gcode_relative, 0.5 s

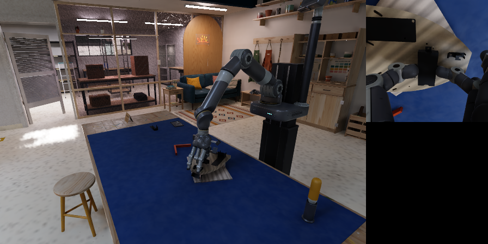R 664 52 87, 0 -1 -100, 90 44 -1, 29, tips 0 -27 158, 30 105 171, 0 25 160, -30 105 171. Base. Camera 1268 894 690, -46 -82 -33, -87 50 -2

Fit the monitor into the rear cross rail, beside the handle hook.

G91 G1 X-0.6 Y1.6 Z-10.6 A0.0 B0.0 C0.0 S14.4
